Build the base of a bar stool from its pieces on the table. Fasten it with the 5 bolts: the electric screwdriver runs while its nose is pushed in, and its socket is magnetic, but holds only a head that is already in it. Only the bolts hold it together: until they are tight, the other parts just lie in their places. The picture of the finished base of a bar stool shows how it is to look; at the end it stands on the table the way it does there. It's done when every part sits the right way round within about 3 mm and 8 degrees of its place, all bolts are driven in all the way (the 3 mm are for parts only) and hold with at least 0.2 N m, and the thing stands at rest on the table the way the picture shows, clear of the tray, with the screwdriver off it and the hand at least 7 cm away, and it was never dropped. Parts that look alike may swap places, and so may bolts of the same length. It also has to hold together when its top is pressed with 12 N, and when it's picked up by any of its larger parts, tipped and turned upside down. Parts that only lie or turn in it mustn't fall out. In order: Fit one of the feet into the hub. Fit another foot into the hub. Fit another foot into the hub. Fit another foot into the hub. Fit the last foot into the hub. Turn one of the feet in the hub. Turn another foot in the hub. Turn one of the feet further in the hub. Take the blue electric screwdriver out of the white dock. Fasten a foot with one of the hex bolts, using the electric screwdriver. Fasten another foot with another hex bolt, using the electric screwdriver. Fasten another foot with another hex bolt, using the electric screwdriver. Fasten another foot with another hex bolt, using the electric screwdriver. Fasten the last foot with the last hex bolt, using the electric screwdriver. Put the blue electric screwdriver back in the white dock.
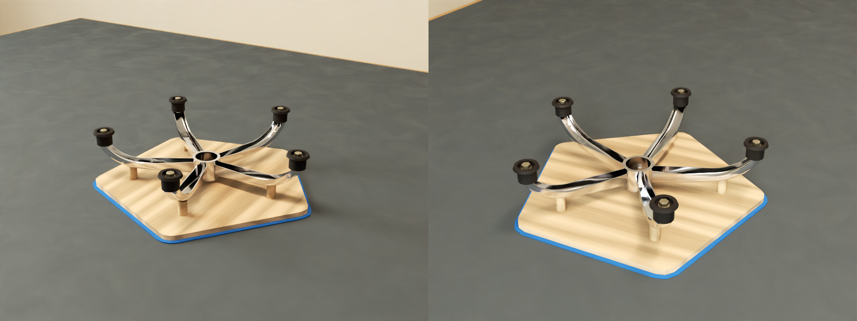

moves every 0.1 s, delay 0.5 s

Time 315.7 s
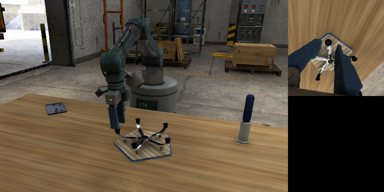C520 R479606461508599508530490595042e497516545

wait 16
R500500501499500500490
R499501501
R498504500
R498508499
R498511498
R498512498
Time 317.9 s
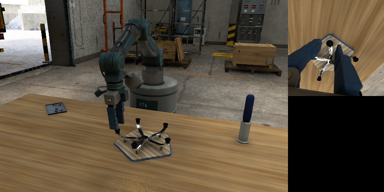C520 R479606460508599508531490595042e496517545

R498511499
R500507501
R501503502
hold
R500499501
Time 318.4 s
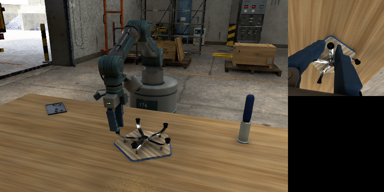C520 R478610459508599507531491595032e495519544

hold
hold
R500499501500499500468
hold
hold
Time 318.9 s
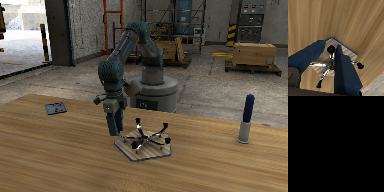C520 R477614459508599507531491595032e495521543

hold
hold
hold
hold
hold
hold
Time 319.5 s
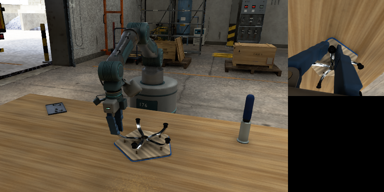C520 R477614459508599507530491595021e495521543

hold
hold
hold
hold
hold
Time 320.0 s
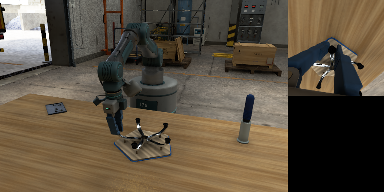C520 R477614459508599508530490595020e495522542

hold
hold
hold
hold
hold
hold
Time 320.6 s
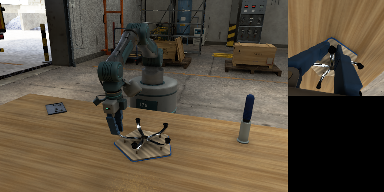C520 R477614459508599508530490595020e495522542

R500500501500494501500
R499502502501488501500
R499504502501485501500
R499504501502484501500
R499503501502484501500
R499503501502484501500
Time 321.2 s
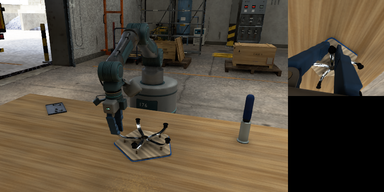C520 R477614459508599508529490595020e495522542

R499503501502484502500
R499502501502484502500
R499502501502484502500
R499503501502484502500
R500503501502484502500
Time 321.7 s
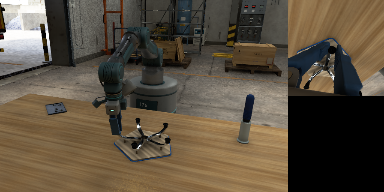C520 R476614459504599514504486599019e495526540

R500502501502484502500
R499502501502485502500
R500502501502486502500
R500502501502491501500
R501502502501496500500
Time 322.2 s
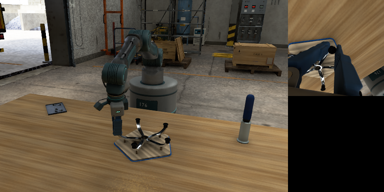C520 R475614459497598518476482595019e497530538

hold
hold
R501502502
hold
hold
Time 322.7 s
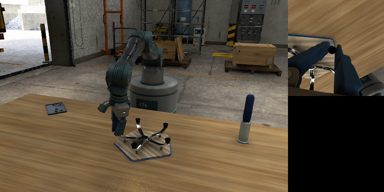C520 R475614459490598520457478587019e499531537

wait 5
R501503502500500501500
R500504502500500503500
R500504502500500504500
R500504502500500504500
R499504502500500504500
R499504502500500504500
R499504502500500505500
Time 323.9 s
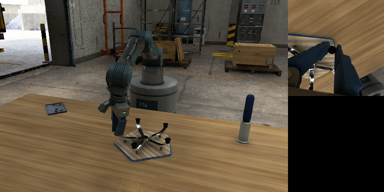C520 R475614459489598519456478587019e500531538

R498504502500500504500
R498504502500500502500
R499504503
hold
hold
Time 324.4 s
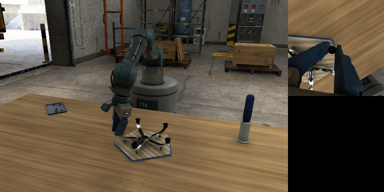C520 R475614459482597519458475587019e502529538

hold
hold
hold
hold
hold
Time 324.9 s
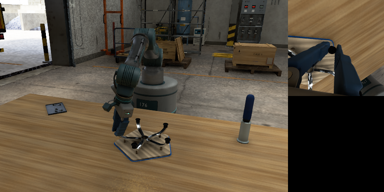C520 R475614459478596518459474587019e503528538

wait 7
R499502502
R499500502500500500519
R499499502
hold
R500499501
hold
hold
hold
hold
hold
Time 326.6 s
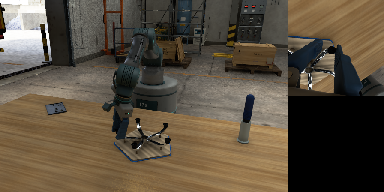C520 R474614459478596518459474587038e503528538

hold
hold
hold
hold
hold
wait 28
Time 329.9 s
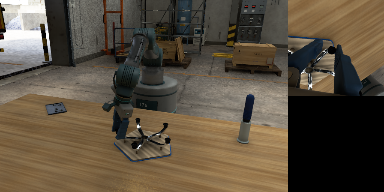C520 R474614459478596518459474587038e503528538

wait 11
R500498502
R500498503
R499498503
R499498503
hold
hold
hold
hold
hold
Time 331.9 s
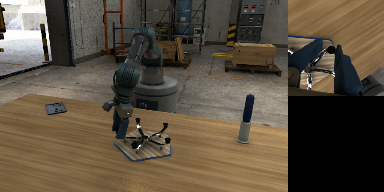C520 R474614459478596518459474587038e503527538

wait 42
R500496501
R500493501500500500504
R500488502
R500484502
R504483507499500499500
R509486514498500498500
R515489522497500496500
R521492528496500494500
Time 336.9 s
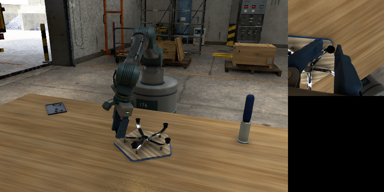C520 R474613459478596518459474587038e503526539

R527496533494500492500
R530498537493500492500
R527498536494499492500
R522498531496499493500
R514500522497500495500
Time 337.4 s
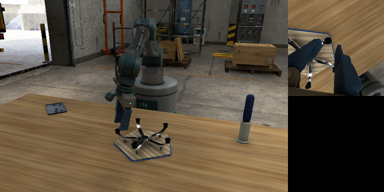C520 R478606464481597515458478588042e504515545

R508500513499500497500
R504499506500500498500
hold
hold
hold
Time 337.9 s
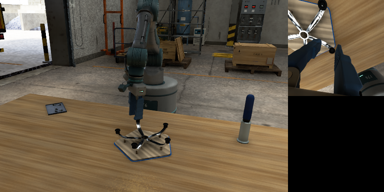C520 R492605482494600504455494589042e508493561

hold
hold
hold
hold
hold
hold
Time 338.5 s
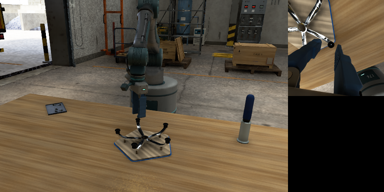C520 R495606485497600503455496589042e508491564

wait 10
R500499501500500500490
R500501501
R500503501
R500507500
R501511499
R502514499499500499500
R501513500
R500509501
R500505501
R500502501
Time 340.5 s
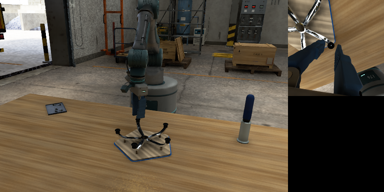C520 R495608485497600503455496589032e508492563

hold
hold
hold
hold
R500498501500500500468
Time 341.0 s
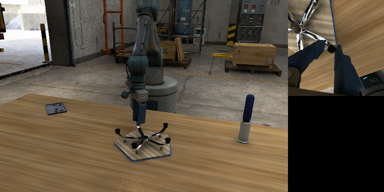C520 R495614484498600502455497589032e508494560

hold
hold
R500499501
hold
hold
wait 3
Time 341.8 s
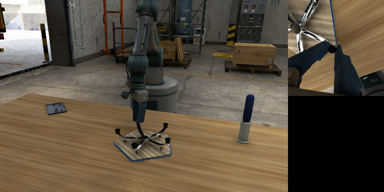C520 R495614484498600502455497589021e508494560

hold
hold
hold
hold
hold
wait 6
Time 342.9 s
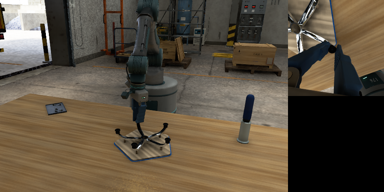C520 R495614484498600503455497589020e508494560

R500499501500503500500
R501501502502509501500
R501502502504514501500
R501502502505515500500
R501502502505515500500
R501502502505515500500
R501502502505516500500
R501502502505516500500
R501502502504515500500
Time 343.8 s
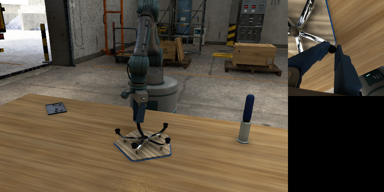C520 R495614484496600506465493593019e508496559

R501502501504515500500
R501502501505516499500
R501502502505516499500
R501503502505515499500
R501502502505515498500
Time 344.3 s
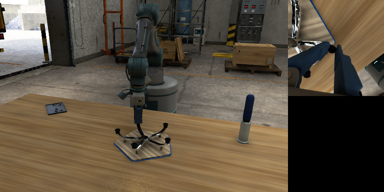C520 R496614485500599516492484598019e507500555

R501502502504513498500
hold
hold
hold
hold
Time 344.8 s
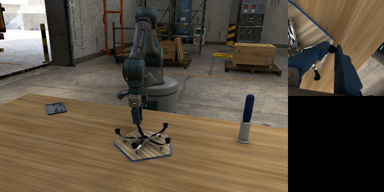C520 R497614485506597523519476595019e506504552

hold
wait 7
R499503502501501500500
R500504502
R500504502501500500500
hold
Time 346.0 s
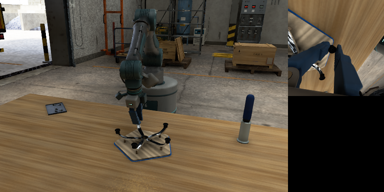C520 R498614484511596525529472592019e504506551

R500504502501500500500
hold
R500504503501500500500
hold
hold
hold
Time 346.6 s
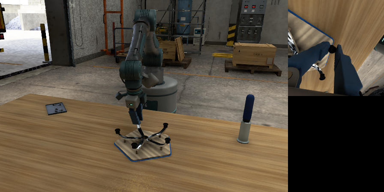C520 R498614484511596526530472591019e504506550

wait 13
R500503502
R500501502
R500500501501500500519
hold
hold
hold
R499499501
hold
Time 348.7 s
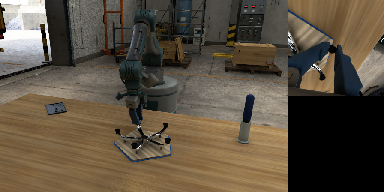C520 R498614484511596527530471591019e504507550

hold
hold
hold
hold
hold
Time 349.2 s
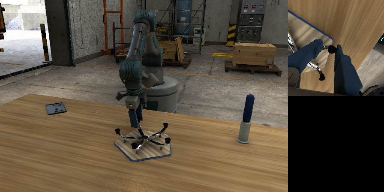C520 R498614485511595528530470591038e504507550

hold
hold
hold
hold
hold
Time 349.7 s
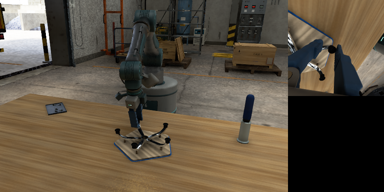C520 R498614485511595528530470591038e504507550

hold
hold
hold
hold
hold
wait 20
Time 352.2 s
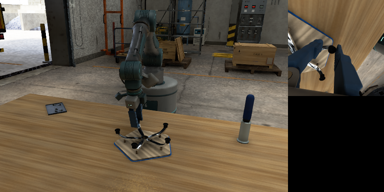C520 R498614485511595528530470591038e504507550

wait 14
R501499501
hold
R501498502
R501497503
hold
hold
hold
hold
hold
hold
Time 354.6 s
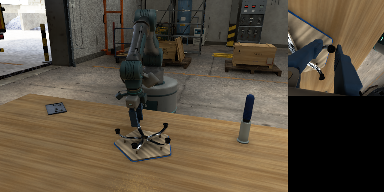C520 R498613485511596528530470591038e505506550

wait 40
R500497501
R499494501
R500488502500500500528
R500482502
R503475502499499501500
R507470502498498503500
R513468502498496505500
R519468500497494508500
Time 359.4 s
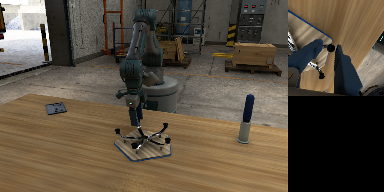C520 R498612485511595528530470591038e505506550

R524468499495492510500
R528467499494491512500
R531469499494490513500
R532473498494490513500
R531477498494490513500
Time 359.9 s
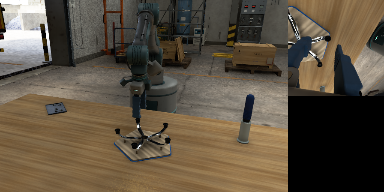C520 R502598486505597525527474593066e508499556

R530478498494490513500
R531477498494490513500
R532476499494490514500
R533479498493490514500
R533482498493490513500
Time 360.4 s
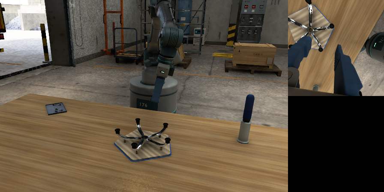C520 R518582484478597513514490598066e522489565

R532485498494490513500
R532486497494490513500
R532489497494490514500
R532491498493490514500
R533493498493490513500
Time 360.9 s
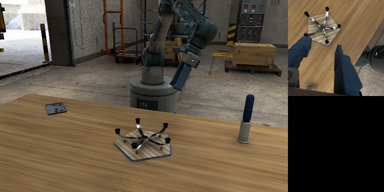C520 R536571482454588495496504600066e536486571

R533495499494490513500
R532496499494490514500
R532497498493489514500
R532497497493489513500
R533500498494490513500
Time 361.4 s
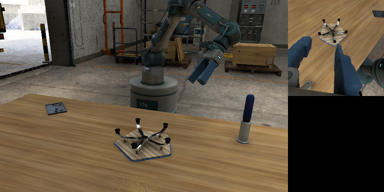C520 R554565480436572475476512596066e549488575

R533503498493490513500
R533505498493490514500
R533507498493490514500
R533509497494490513500
R533511497494489513500
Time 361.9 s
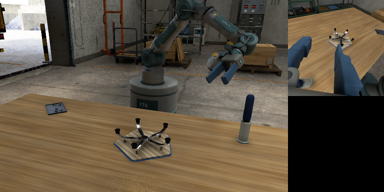C520 R574564478427549453453513587066e565495576

R535513497493489514500
R534516498493490513500
R529519498494491512500
R523521499495492510500
R518525500496494508500
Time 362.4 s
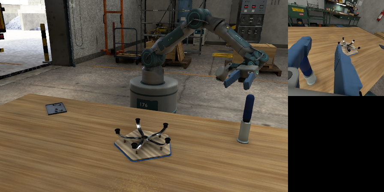C520 R591568476427526436436509576066e576504575

R512525501497496505500
R505524501
R500520501
R499517502
R499513502
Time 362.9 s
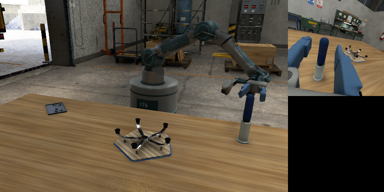C520 R607579475436503423423501564066e588519574

R500507502
R500503501
hold
R499499501
hold
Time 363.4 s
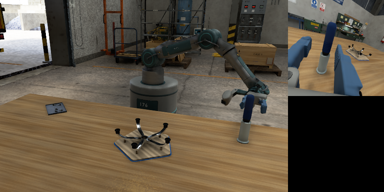C520 R609591475438500422422500562066e592530572

hold
hold
hold
hold
hold
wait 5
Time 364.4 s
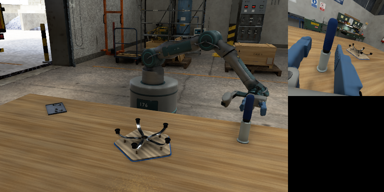C520 R609593475438500422422500562066e593532571

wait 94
R499498500500500500486
R497499497
R495499493
R492498486
R490497482500499500500
R488498481
R488498483
R491498487
R494497491
R496498495
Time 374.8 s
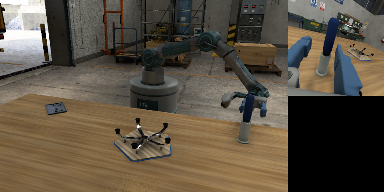C520 R607593470438500422422500562066e592533569

hold
R499498500
R499498501
hold
hold
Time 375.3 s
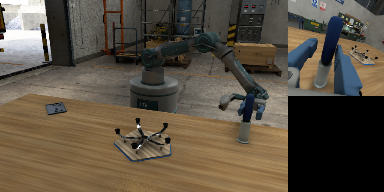C520 R602593462438500421421500562052e588534565

R499498501499500500460
R499498501499500500460
R499498501500500500460
R499498502500500500460
R499499502
hold
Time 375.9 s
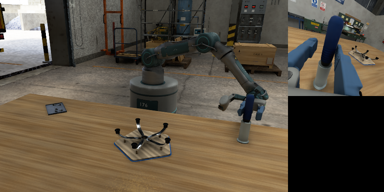C520 R602593461438500421421500562052e588534564

hold
hold
hold
hold
hold
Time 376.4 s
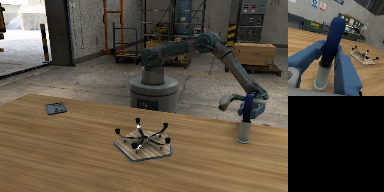C520 R602593461438500421421501562029e588534564

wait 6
R499498502
R499495502
R499489502
R498481503
R499473503
R501468502
R501465501
R500464501
R499465501
R498471500
